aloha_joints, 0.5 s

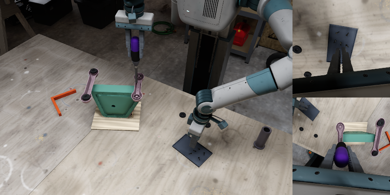R joints 111 27 -98 105 -72 87 -125, 558 -84 371, 0 0 -100, 36 -93 0, 33. L joints 92 37 -124 99 -93 55 157, 593 222 50, 0 -5 -100, 100 8 0, 6. Torso joints 746. Base. Camera 1266 409 976, -61 -38 -70, -53 85 0
[1.600, 0.640, -2.155, 1.730, -1.623, 0.956, 2.740, 0.05, 1.938, 0.471, -1.706, 1.833, -1.251, 1.519, -2.177, 0.26, 0.746, 0.000, 0.000, 0.000]

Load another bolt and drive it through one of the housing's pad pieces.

[1.584, 0.635, -2.157, 1.715, -1.626, 0.947, 2.703, 0.07, 1.939, 0.471, -1.705, 1.833, -1.250, 1.519, -2.177, 0.18, 0.746, 0.000, 0.000, 0.000]
